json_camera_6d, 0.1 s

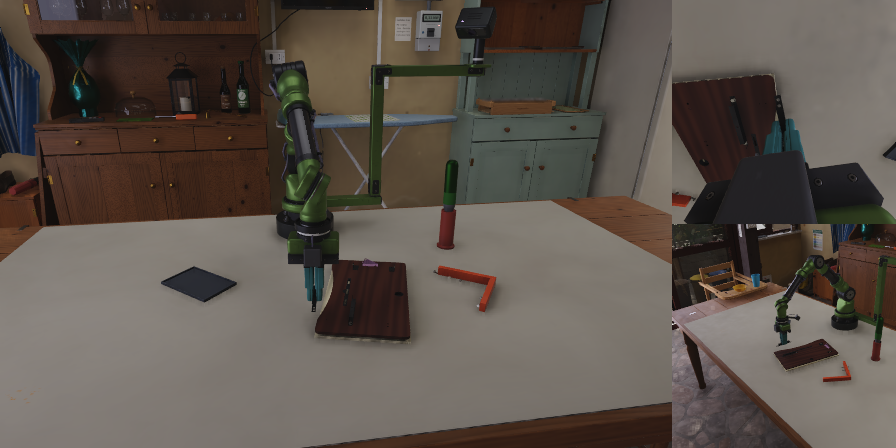R -42 136 895, 0 94 35, -100 0 1, 7. Camera 507, 0 -93 -36
{"arm": {"position": [-0.042, 0.136, 0.895], "rotation": [-0.014, 0.354, -0.935, -1.000, -0.003, 0.014], "gripper": 0.007}}

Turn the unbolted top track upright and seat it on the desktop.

{"arm": {"position": [0.013, 0.137, 0.890], "rotation": [-0.054, 0.354, -0.934, -0.999, -0.018, 0.051], "gripper": 0.007}}
